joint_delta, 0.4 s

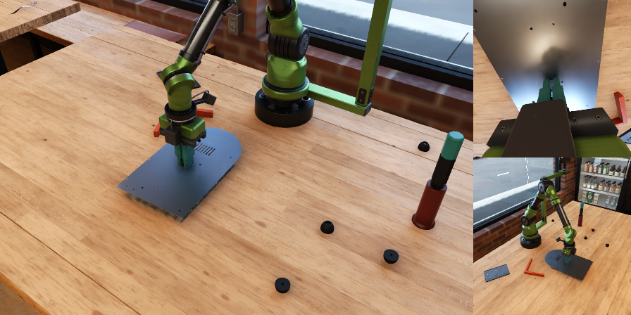R joints -5 27 -15 114 -3 47 -31, 377 -48 45, -1 -1 -100, 8 -100 1, 8. Camera 968 527 720, -63 -45 -63, -58 81 0

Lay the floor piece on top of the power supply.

R501503501501503493500492
